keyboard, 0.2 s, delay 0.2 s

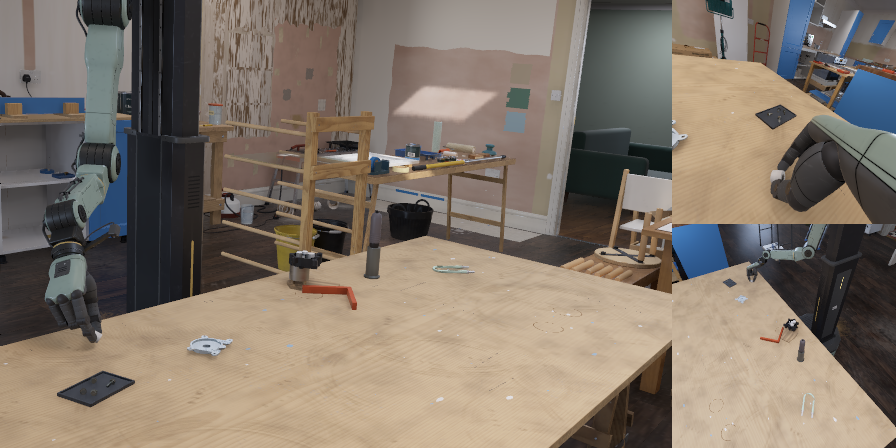R -463 580 1417, 36 93 -1, -2 0 -100, 6, tips 19 38 148, 21 71 150, 8 54 76, -13 52 67. Base. Camera 615, 1 22 98, 100 -7 0

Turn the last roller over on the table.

> f3 w1 q1 l7 x6
